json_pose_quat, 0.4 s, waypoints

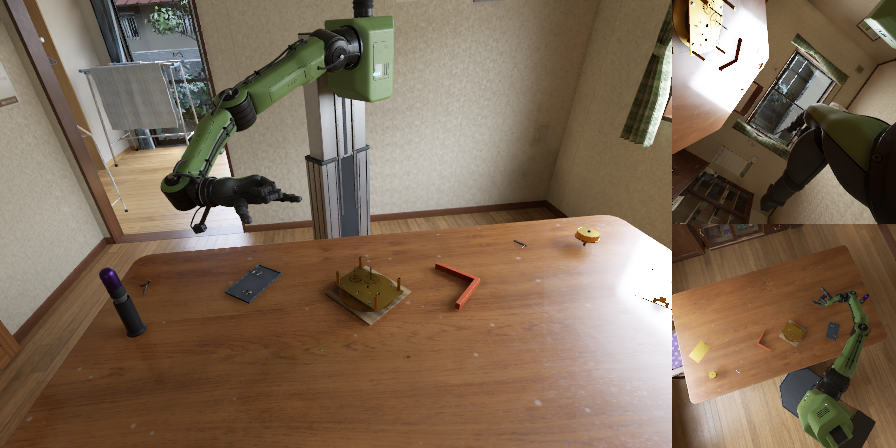R 404 -607 1119, 100 3 0, -3 100 0, 71, tips 15 -12 123, 16 105 123, 6 44 74, -10 40 66. Base. Camera 966 -900 1440, -67 54 -51, 65 76 -6
{"arm": {"position": [0.404, -0.607, 1.119], "rotation": [0.707, -0.009, 0.707, 0.010], "gripper": 0.071, "thumb": [0.015, -0.012, 0.123], "index": [0.016, 0.105, 0.123], "middle": [0.006, 0.044, 0.074], "ring": [-0.010, 0.040, 0.066]}, "base": [0.000, 0.000, 0.000]}

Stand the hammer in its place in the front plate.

{"arm": {"position": [0.418, -0.593, 1.122], "rotation": [0.706, -0.014, 0.708, 0.014], "index": [0.016, 0.106, 0.124], "middle": [0.006, 0.043, 0.074], "ring": [-0.010, 0.040, 0.067]}, "base": [0.011, 0.001, 0.239]}
